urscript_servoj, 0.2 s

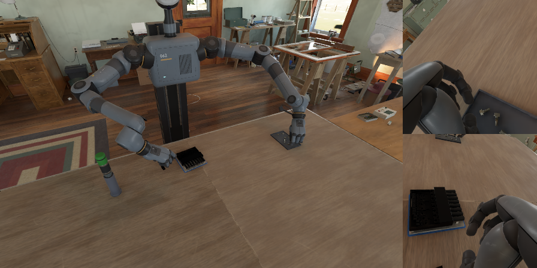R joints 38 65 -46 99 104 -62 -27, 522 -205 88, -32 12 -94, 50 86 -6, 10, tips 17 28 107, 26 66 109, 6 43 75, -13 40 67. L joints 45 76 -69 71 123 -33 -47, 595 481 24, 0 -1 -100, -87 49 0, 5, tips 17 -31 108, 25 -61 109, 6 -44 75, -13 -40 67. Torso joints 647. Base. Camera 1181 -288 722, -74 30 -60, 38 92 -2
servoj([0.6576, 1.1392, -0.8066, 1.7231, 1.8222, -1.0740, -0.4661]) # right
rq_move(228) # right
set_thumb([0.017, 0.028, 0.107]) # right
set_index([0.026, 0.066, 0.109]) # right
set_middle([0.006, 0.043, 0.075]) # right
set_ring([-0.013, 0.040, 0.067]) # right
servoj([0.7903, 1.3287, -1.2058, 1.2346, 2.1514, -0.5820, -0.8284]) # left
rq_move(242) # left
set_thumb([0.017, -0.031, 0.108]) # left
set_index([0.025, -0.061, 0.109]) # left
set_middle([0.006, -0.044, 0.075]) # left
set_ring([-0.013, -0.040, 0.067]) # left
set_torso([0.647])
set_base([0.000, 0.000, 0.0000])

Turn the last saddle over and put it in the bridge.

servoj([0.6984, 1.1114, -0.8272, 1.6861, 1.8569, -1.1569, -0.6240]) # right
rq_move(227) # right
set_index([0.026, 0.065, 0.109]) # right
set_middle([0.006, 0.044, 0.074]) # right
servoj([0.7901, 1.3282, -1.2050, 1.2333, 2.1524, -0.5832, -0.8297]) # left
rq_move(243) # left
set_thumb([0.017, -0.032, 0.108]) # left
set_base([0.000, 0.000, 0.0003])
